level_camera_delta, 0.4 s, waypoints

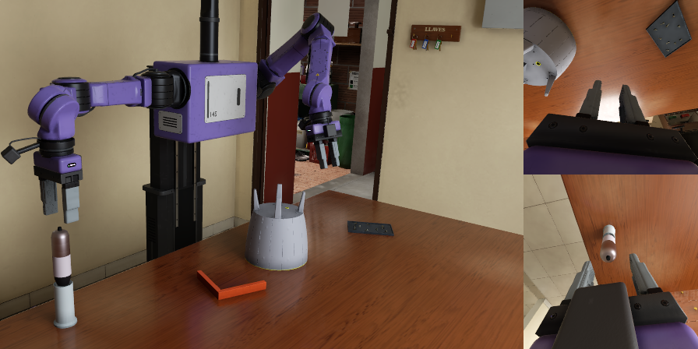R -395 366 1019, 0 100 0, 80 0 -60, 62. L 218 367 1542, 22 95 -22, 89 -10 44, 32. Base. Camera 619, 1 26 97, 100 -4 0

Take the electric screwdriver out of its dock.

R500500500 L623480636517452493500
